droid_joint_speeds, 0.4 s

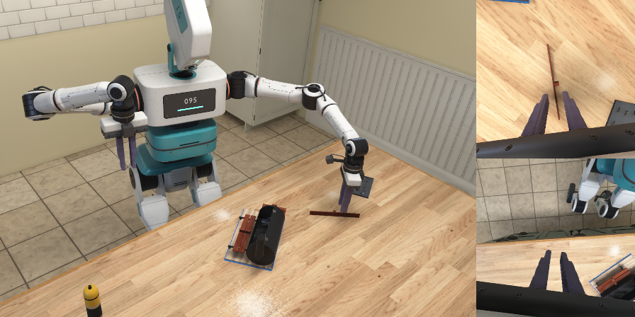R joints 127 62 -95 111 -63 109 -129, 368 -291 297, 0 0 -100, -4 100 0, 21. L joints 95 49 -110 56 -78 78 -112, 565 452 54, 0 0 -100, -89 46 0, 31. Torso joints 290. Base. Camera 1522 -521 1094, -74 39 -55, 44 90 6

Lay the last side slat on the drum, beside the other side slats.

[0.00, 0.00, 0.00, 0.00, 0.00, 0.00, 0.00, 0.84, -0.06, -0.04, 0.01, -0.12, 0.02, -0.02, -0.07, 0.76, 0.000, 0.000, 0.000, 0.000]
